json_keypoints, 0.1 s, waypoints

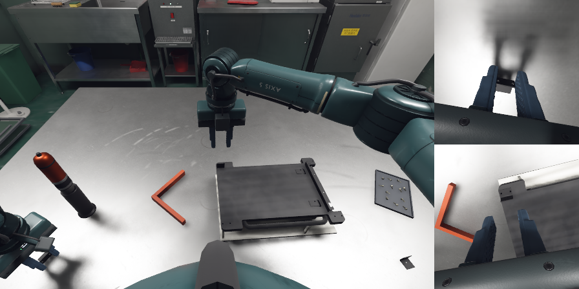R 522 -9 936, 1 -1 -100, 6 -100 1, 30. L 280 407 782, 0 0 -100, -91 41 0, 23. Base. Head 0 44. Camera 112 0 1323, 72 0 -69, 0 -100 0
{"right": {"points": [520.9, -8.6, 1056.2, 520.0, 15.4, 936.1, 523.1, -34.1, 936.4]}, "left": {"points": [279.4, 407.0, 902.2, 260.3, 415.8, 782.2, 299.6, 398.0, 782.3]}, "base": [0.0, 0.0, 0.000], "head": [0.001, 0.767]}

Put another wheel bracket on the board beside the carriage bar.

{"right": {"points": [520.7, -8.8, 1056.4, 519.8, 15.3, 936.3, 523.0, -34.2, 936.6]}, "left": {"points": [290.5, 392.3, 957.8, 268.9, 392.8, 838.0, 308.2, 384.5, 837.6]}, "base": [0.2, 0.5, 0.000], "head": [0.003, 0.761]}
